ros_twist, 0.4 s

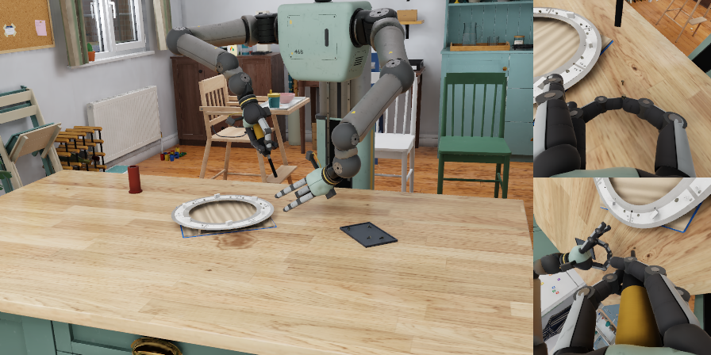R 495 44 183, 20 57 -80, -39 -70 -59, 21, tips 0 -3 143, 23 -7 142, 0 36 148, -23 -9 141. L 524 191 55, -28 -77 -58, -95 30 5, 0, tips 0 9 128, 23 -87 141, 0 -5 130, -23 -78 145. Base. Camera 1987 1095 622, -78 -56 -28, -57 82 -4

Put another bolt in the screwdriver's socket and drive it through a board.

right_twist: {linear: {x: -0.034, y: 0.040, z: 0.008}, angular: {x: 0.26, y: -0.29, z: 0.19}}
right_gripper: {position: 0.006}
right_thumb: {thumb_x: 0.000, thumb_y: 0.000, thumb_z: 0.000}
right_index: {index_x: 0.000, index_y: -0.001, index_z: -0.003}
right_middle: {middle_x: 0.000, middle_y: 0.000, middle_z: 0.000}
right_ring: {ring_x: 0.000, ring_y: 0.000, ring_z: 0.000}
left_twist: {linear: {x: -0.030, y: -0.107, z: 0.044}, angular: {x: -0.25, y: -0.03, z: -0.08}}
left_gripper: {position: 0.001}
left_thumb: {thumb_x: 0.000, thumb_y: 0.000, thumb_z: 0.000}
left_index: {index_x: 0.000, index_y: 0.000, index_z: 0.000}
left_middle: {middle_x: 0.000, middle_y: 0.000, middle_z: 0.000}
left_ring: {ring_x: 0.000, ring_y: 0.000, ring_z: 0.000}
cmd_vel: {linear: {x: 0.000, y: 0.000}, angular: {z: 0.000}}
